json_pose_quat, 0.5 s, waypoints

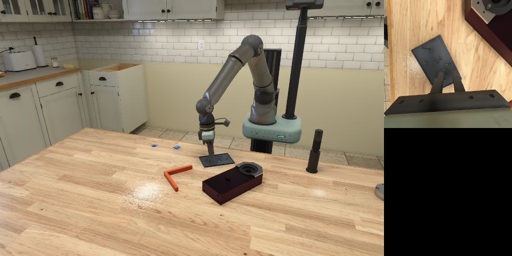R 521 -180 52, -1 14 -99, 98 20 2, 22. Base. Camera 1518 95 608, -87 -32 -38, -34 94 -2
{"arm": {"position": [0.521, -0.180, 0.052], "rotation": [0.049, -0.630, -0.773, -0.053], "gripper": 0.022}, "base": [0.000, 0.000, 0.000]}

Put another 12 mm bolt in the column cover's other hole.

{"arm": {"position": [0.515, -0.192, 0.024], "rotation": [0.001, -0.622, -0.783, -0.003]}}
